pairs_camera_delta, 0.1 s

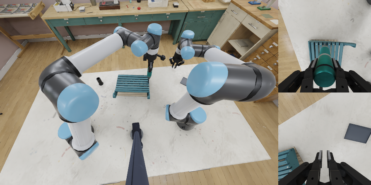R 322 -244 886, 0 49 87, 93 31 -17, 12. L 82 -192 751, 0 49 87, -3 87 -49, 39. Camera 847, 0 -50 -87

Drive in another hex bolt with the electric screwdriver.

R: position x=+0 y=+0 z=+0 | L: position x=+0 y=+2 z=+4 rotation rx=-0.1 ry=-0.1 rz=+0.1 grip=-10
